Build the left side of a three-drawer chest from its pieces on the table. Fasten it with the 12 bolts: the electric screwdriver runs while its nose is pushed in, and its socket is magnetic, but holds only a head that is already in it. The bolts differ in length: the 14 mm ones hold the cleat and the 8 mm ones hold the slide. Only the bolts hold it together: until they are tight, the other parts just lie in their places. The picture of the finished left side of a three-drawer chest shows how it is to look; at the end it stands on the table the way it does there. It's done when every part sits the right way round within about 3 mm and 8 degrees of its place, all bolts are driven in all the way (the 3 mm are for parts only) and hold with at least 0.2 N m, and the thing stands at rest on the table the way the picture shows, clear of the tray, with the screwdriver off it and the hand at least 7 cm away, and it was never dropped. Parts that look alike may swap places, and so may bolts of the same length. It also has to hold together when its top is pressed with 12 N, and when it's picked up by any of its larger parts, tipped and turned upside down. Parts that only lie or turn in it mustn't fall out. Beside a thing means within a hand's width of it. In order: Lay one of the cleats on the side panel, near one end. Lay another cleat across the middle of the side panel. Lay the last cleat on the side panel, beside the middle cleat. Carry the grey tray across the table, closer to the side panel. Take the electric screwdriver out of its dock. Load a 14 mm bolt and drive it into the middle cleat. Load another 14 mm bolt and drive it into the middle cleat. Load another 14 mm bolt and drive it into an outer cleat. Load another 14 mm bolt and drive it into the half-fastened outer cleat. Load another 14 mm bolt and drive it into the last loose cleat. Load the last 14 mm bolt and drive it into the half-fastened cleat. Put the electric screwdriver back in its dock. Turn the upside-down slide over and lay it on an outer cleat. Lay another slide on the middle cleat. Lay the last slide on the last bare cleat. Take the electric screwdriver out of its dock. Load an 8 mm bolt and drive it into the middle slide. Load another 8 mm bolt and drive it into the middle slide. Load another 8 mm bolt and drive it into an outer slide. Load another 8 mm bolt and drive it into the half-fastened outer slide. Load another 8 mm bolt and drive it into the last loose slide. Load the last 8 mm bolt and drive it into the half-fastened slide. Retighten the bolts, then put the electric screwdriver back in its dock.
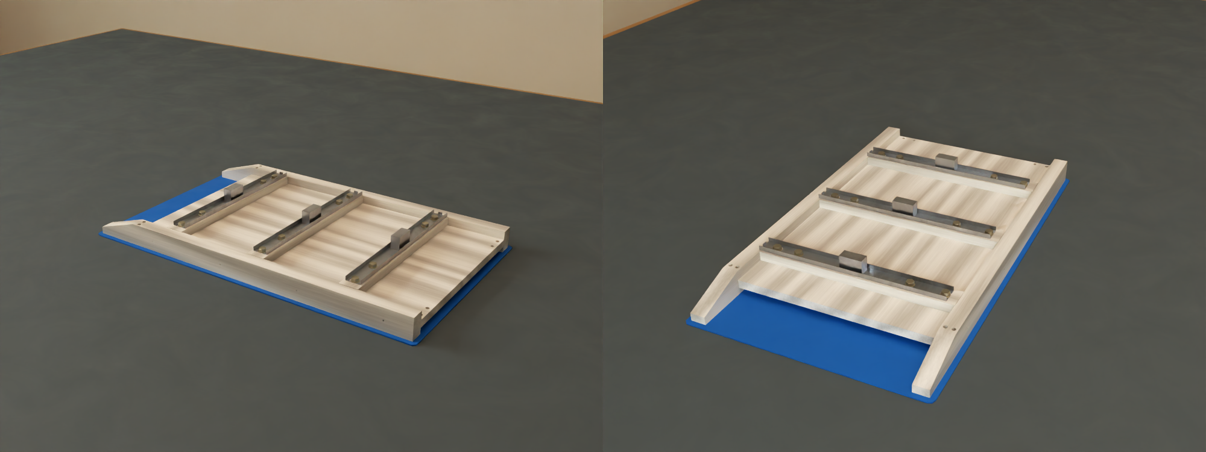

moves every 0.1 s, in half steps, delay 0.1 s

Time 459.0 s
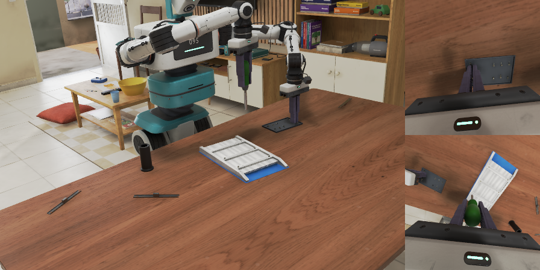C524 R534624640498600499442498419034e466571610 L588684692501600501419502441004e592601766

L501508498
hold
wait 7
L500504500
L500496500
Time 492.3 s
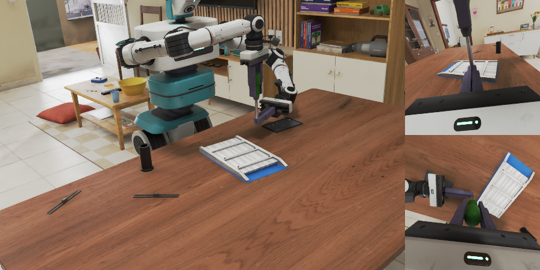C524 R545637651499600499442498419034e477577617 L543665652441511420420500559002e578633775

R500498497
R503498497
hold
R500502500
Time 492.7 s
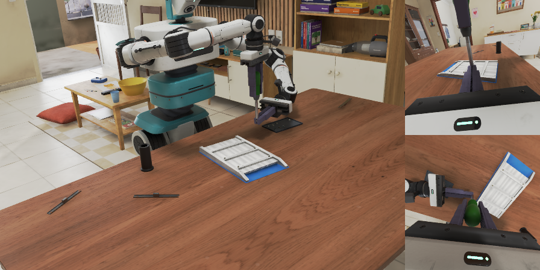C524 R545637650499600500442499419034e477578617 L543664652441511420419500559002e578633775

R499504502
R499506502
R499510502
hold
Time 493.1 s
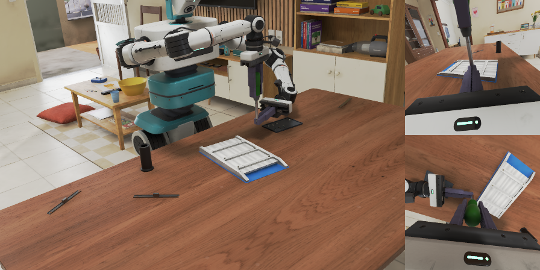C524 R545638651499600499442499419034e477578617 L543665652441512420419500559001e578633775

hold
hold
hold
R500500500
R500496500
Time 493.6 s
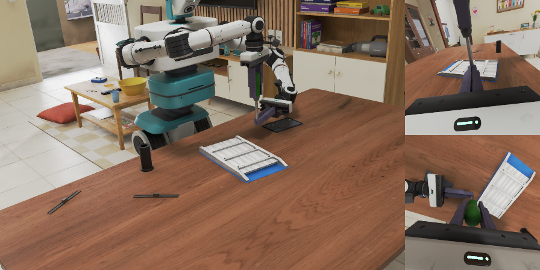C524 R545638651499600499442498419034e477578617 L543665652441512420419500559002e579633775

R500496500
hold
hold
hold
hold
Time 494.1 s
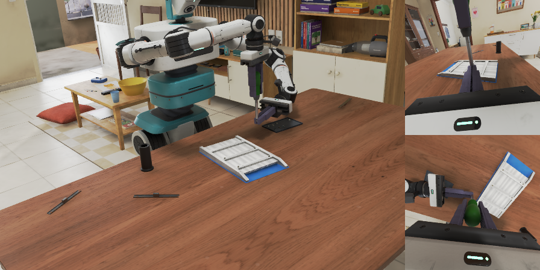C524 R545637650498600499442498419034e477578617 L543665652441511420419500559002e579633775

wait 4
L500498500500500500514
L500500500500500500509
hold
hold
hold
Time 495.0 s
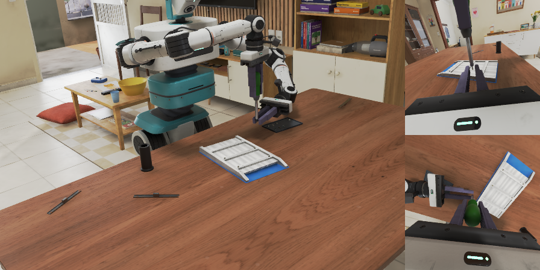C524 R545638650498600499442498419034e477578617 L543664652441511420419500559016e579633775

R500490500
R500482500
R500476500
R500474500
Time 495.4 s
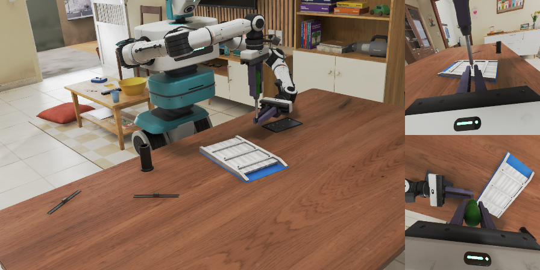C524 R545636650498600499442498419034e477577617 L543665652441511420419500559011e579633775

R500480500
hold
hold
hold
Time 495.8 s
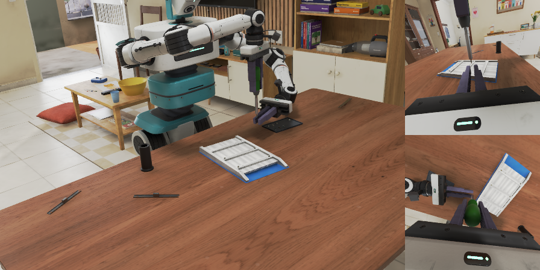C524 R545632650498600499442498419034e477575618 L543665652441511420419500559011e578633775

hold
hold
hold
hold
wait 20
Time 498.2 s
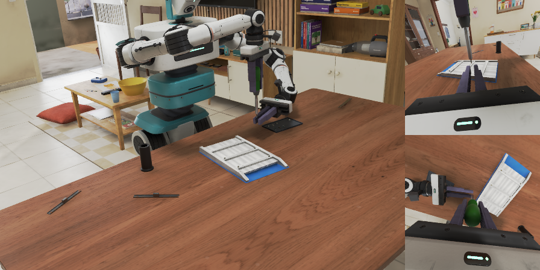C524 R545633650498600499442498419034e477575618 L543665652441511420419500559011e578633775

hold
hold
hold
hold
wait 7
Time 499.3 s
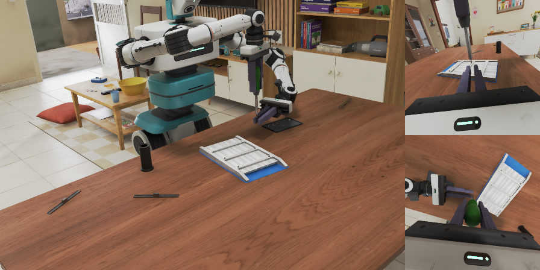C524 R545633650498600499442498419034e477575618 L543665652441511420419500559011e578633775

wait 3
R498498499 L502500501
R491500495 L508498509
R480504489 L516496521e490498518
R466508482 L528494539498500499500e486498533
R449512474e454502462 L535494549496502492505e485492540
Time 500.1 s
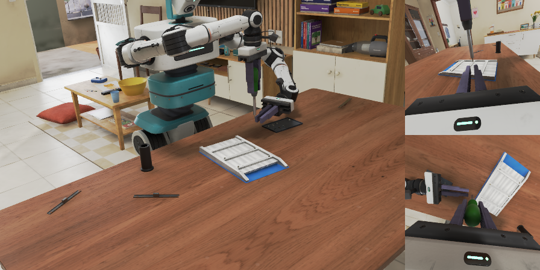C524 R542633649499600499442498419034e475575616 L546664655441511420419500559011e578633777

R434516464 L528494539492506472500e486494533
R426516454 L512496520487508453503e491496521
R421520451 L497500503485512443500
R420518452 L491502492483514442500
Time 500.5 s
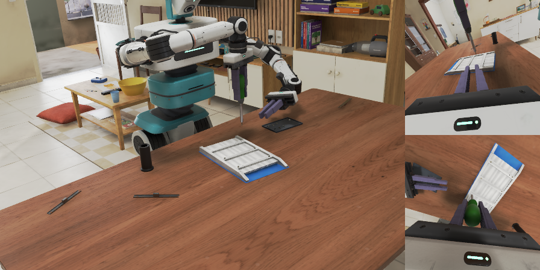C524 R529637641499600499442499419034e462577606 L551663662441518421424520561016e575631784

R419516454 L487502487483518442500
R419516454 L487500487483520442503
R422516456 L487500487485522443500
R429518460e420510483 L488502490486524444504
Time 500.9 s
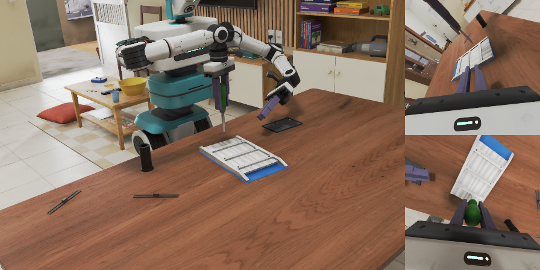C524 R509641630499600499442499419034e443581597 L548664659444536426454561565014e578629782

R449526471 L488502490485526446500
R470530483 L488502490485528446500
R485528493 L488502490486530447500
R496520499 L489500491488532449503
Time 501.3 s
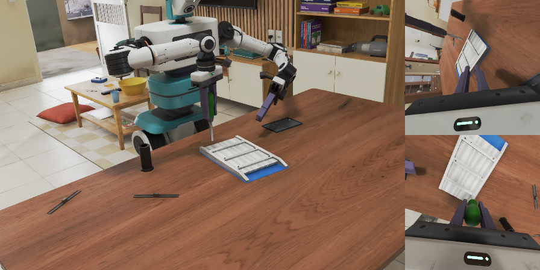C524 R499647624499600499442498419034e430584595 L545664657447551432498579561018e581628777

R499510502 L489500491490536450500
L489502491491538451500
L488502490490540453500
L489502491491540454500
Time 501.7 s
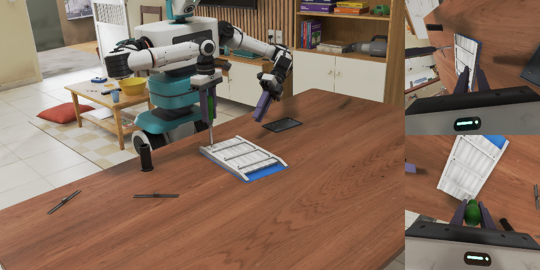C524 R499650624498600499442498419034e429586594 L543664655452564440538577551021e584628768

L489500491493542455500
L490500490494544456504
L489500491495546459500
L491500492496548461505
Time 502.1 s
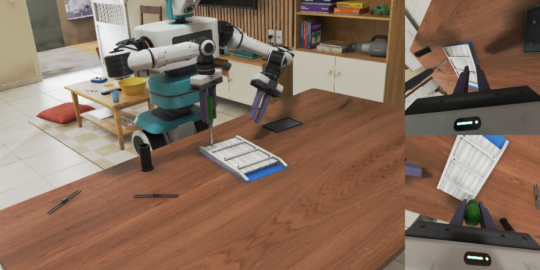C524 R499650624498600499442498419034e429586594 L541664653458576451576559528021e586628756

L491500492498550462500
L489500491499550463507
L490500490500552466500
L489498491501554467500
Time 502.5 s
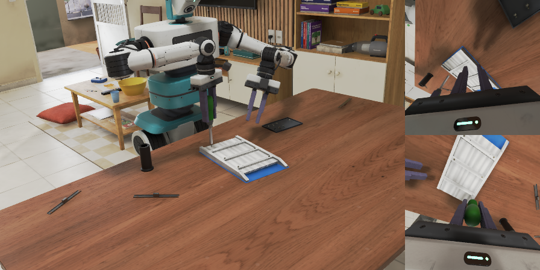C524 R499650624498600499442498419034e429586594 L539664650467588465594531489028e587626742

L489496491501554470500
L489496494503554471500
L489498494505556473500e491468438
L489498491506556474504
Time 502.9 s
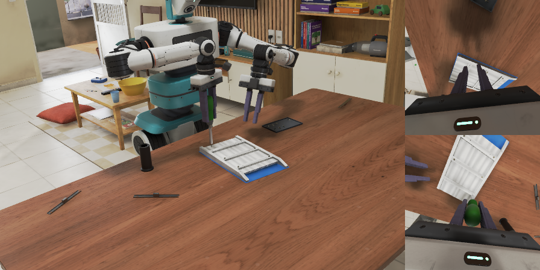C524 R499650624498600499442498419034e429586594 L536664648476595479586510450028e586621728

L489496491508556478500
L489498491508552481500
L482506488507542485500
L473516483505530491500
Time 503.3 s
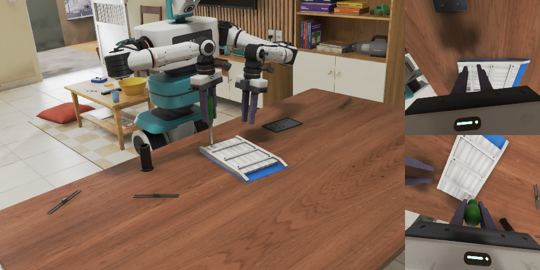C524 R499650624498600499442498419034e429586594 L534663646486599493560502420028e582615714

L467526480502516494500
L465528479
L470524483500500500500
L480516489
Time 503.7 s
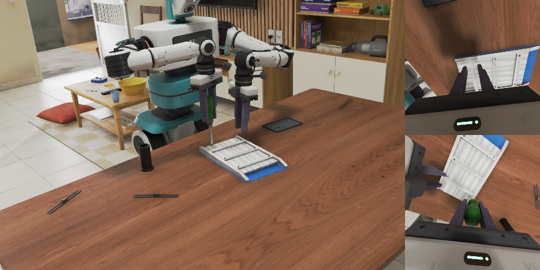C524 R499650624498600499442498419034e429586594 L527669642490599496551502414032e576616706

L491508495
hold
hold
hold
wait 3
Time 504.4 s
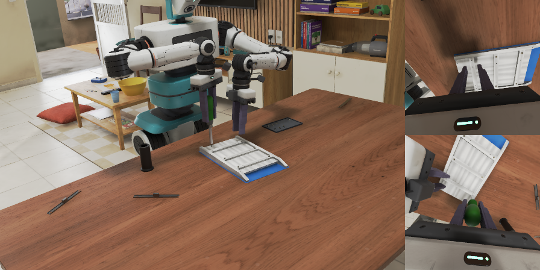C524 R499650624498600499442498419034e429586594 L525670641489599496551502414032e575617704

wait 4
L500502500
L500508500
L500516500
L500524500
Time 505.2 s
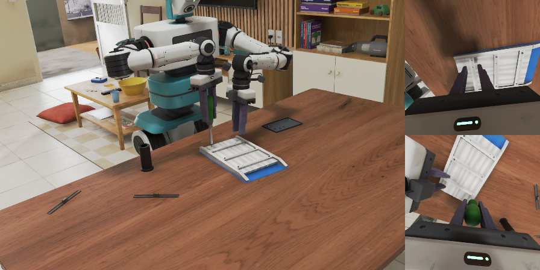C524 R499650624498600499442498419034e429586594 L525671641489599496551502414032e575617704

L500530503
L500530503
L498526499500500500497
L500520497
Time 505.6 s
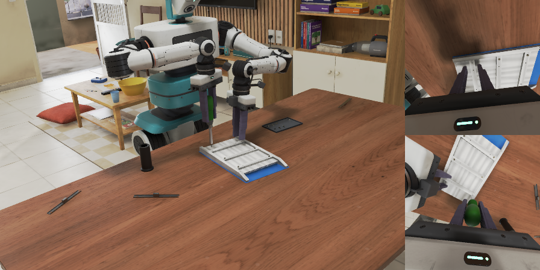C524 R499650624498600499442498419034e429586594 L525677641489599496551502414032e574620705

L500516500500500500494
L499512502
L500510500
hold
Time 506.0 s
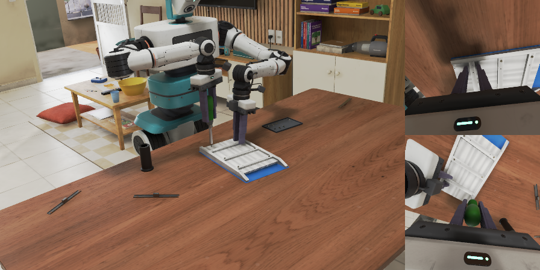C524 R499650624498600499442498419034e429586594 L525681641489599496551502414026e574622705

hold
L500500500498500499474
hold
L502500501500500500500
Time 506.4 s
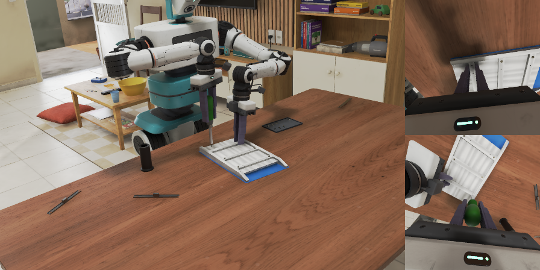C524 R499650624498600499442498419034e429586594 L525681641489599496551502414016e574622706

hold
hold
hold
hold
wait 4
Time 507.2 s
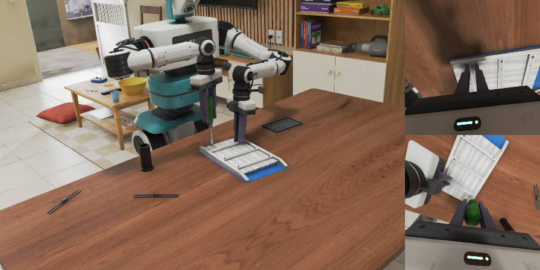C524 R499650624498600499442498419034e429586594 L525681641489599496551502414016e574622706

hold
L500502500
hold
L502502501
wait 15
R502504501
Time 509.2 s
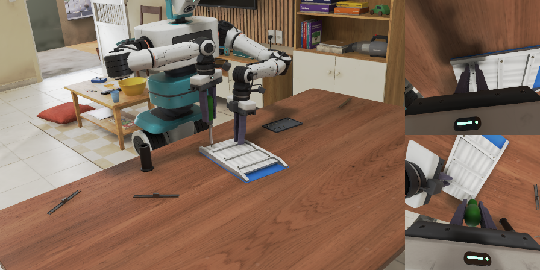C524 R499650624498600499442498419034e429586594 L525681641489599496551502414016e574622706

R503510500
R502512501
R502512501
R502510501
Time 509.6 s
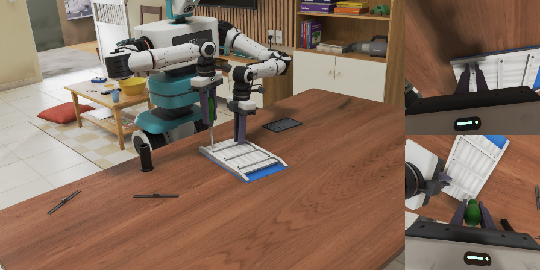C524 R499652624498600499442498419034e430586594 L525681641489599496551502414016e574622706

R502506501
R502504501
R500506500
hold
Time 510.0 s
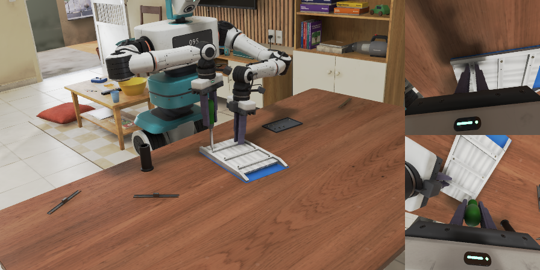C524 R500654624498600499442498419034e430587594 L525681641489599496551502414016e574622706

hold
hold
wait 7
L502502501500500500500
L502500501499500502500
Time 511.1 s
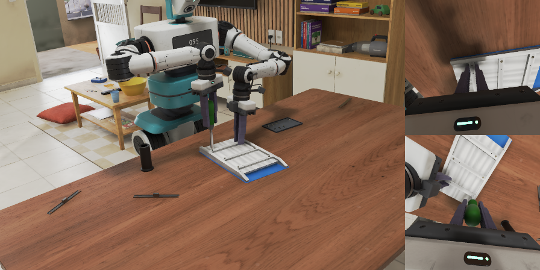C524 R499654624499600499442498419034e430588594 L525681641489599496551502414016e574622706

L502500501497500503500
hold
hold
hold
